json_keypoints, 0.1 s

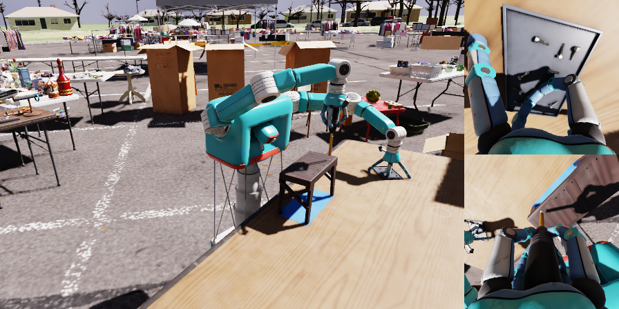R 467 -8 343, 0 -1 -100, -98 -17 0, 28, tips 0 -20 122, 20 0 123, 0 21 122, -20 0 122. L 566 424 0, 0 0 -100, -23 97 0, 0, tips 0 5 109, 92 0 112, 0 -6 109, -92 0 112. Base. Camera 1070 -1144 722, -67 64 -38, 70 71 -2
{"right": {"points": [466.4, -6.9, 463.0, 490.2, -3.8, 343.0, 443.2, -12.2, 343.0], "thumb": [0.0, -20.5, 122.5], "index": [20.2, 0.0, 123.0], "middle": [0.0, 20.7, 122.4], "ring": [-20.0, 0.0, 122.4]}, "left": {"points": [565.8, 424.1, 120.1, 563.5, 433.6, 0.1, 568.1, 414.1, 0.1], "thumb": [0.0, 5.1, 109.1], "index": [91.9, 0.0, 112.2], "middle": [0.0, -6.5, 109.2], "ring": [-91.7, 0.0, 112.2]}, "base": [0.0, 0.0, 0.000]}

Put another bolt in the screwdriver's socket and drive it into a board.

{"right": {"points": [466.9, -6.5, 464.2, 483.2, -4.8, 344.2, 451.1, -10.5, 344.2], "thumb": [1.0, 2.5, 108.5], "index": [-13.7, -4.0, 100.0], "middle": [7.0, -10.4, 102.4], "ring": [6.0, -4.0, 106.4]}, "left": {"points": [565.2, 424.5, 119.5, 562.3, 433.9, -0.6, 566.9, 414.5, -0.5], "thumb": [0.0, 3.7, 108.7], "index": [87.9, 0.0, 115.2], "middle": [0.0, -3.0, 107.3], "ring": [-86.7, 0.0, 116.2]}}
